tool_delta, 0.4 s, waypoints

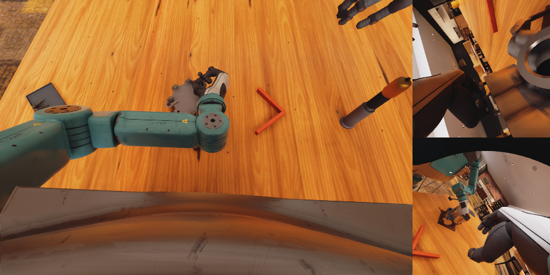R 319 286 400, -39 90 16, -91 -37 -18, 48, tips 15 16 124, 21 78 125, 4 79 125. L -18 435 379, -59 33 74, -77 6 -64, 0, tips 19 -38 106, 19 -53 108, 7 -44 65. Base. Head 3 66. Camera 595, 0 92 40, 100 0 0

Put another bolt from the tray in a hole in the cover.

R500500500500500500501t500500500i500500500m500500500 L502500494501481500500t500497499i500502498m500500500
